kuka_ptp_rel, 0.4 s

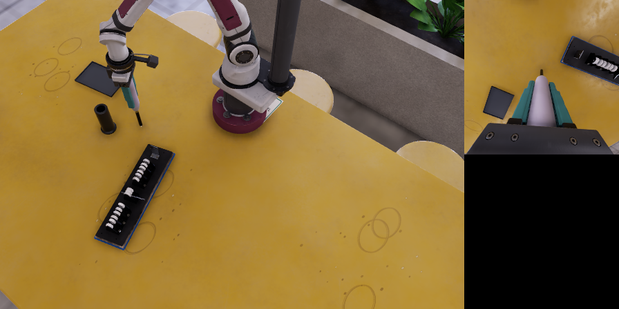R joints 41 14 125 -13 47 4, 234 -204 899, 0 0 -100, 84 54 -1, 29. Camera 673 495 1875, -41 -32 -85, -62 79 0

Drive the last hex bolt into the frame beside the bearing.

PTP_REL {A1 -0.01, A2 0.09, A3 -0.15, A4 -0.15, A5 0.28, A6 19.78}
GRIP(0.0)
